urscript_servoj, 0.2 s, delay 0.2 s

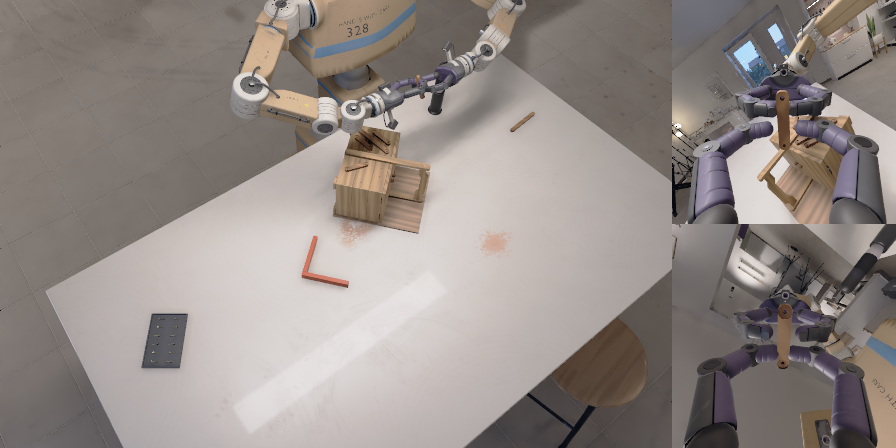R joints 89 55 -104 111 10 34 -38, 393 -66 1079, 2 100 1, -87 2 -49, 7, tips 0 -13 129, 0 11 130. L joints 68 28 -71 99 -18 19 129, 403 -80 1061, -1 -100 0, -87 1 -49, 22, tips 0 20 130, 0 -19 130. Torso joints 439. Base. Camera 1189 -945 2135, -44 33 -84, 59 81 0
servoj([1.5550, 0.9622, -1.8076, 1.9370, 0.1789, 0.5880, -0.6621]) # right
rq_move(241) # right
set_thumb([0.000, -0.013, 0.129]) # right
set_index([0.000, 0.011, 0.130]) # right
servoj([1.1786, 0.4839, -1.2397, 1.7362, -0.3097, 0.3353, 2.2487]) # left
rq_move(210) # left
set_thumb([0.000, 0.020, 0.130]) # left
set_index([0.000, -0.019, 0.130]) # left
set_torso([0.439])
set_base([0.000, 0.000, 0.0000])

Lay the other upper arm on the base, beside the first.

rq_move(255) # right
set_thumb([0.000, -0.005, 0.125]) # right
set_index([0.000, -0.002, 0.123]) # right
servoj([1.1705, 0.5434, -1.2216, 1.7649, -0.3188, 0.3685, 2.2542]) # left
set_thumb([0.000, 0.019, 0.130]) # left
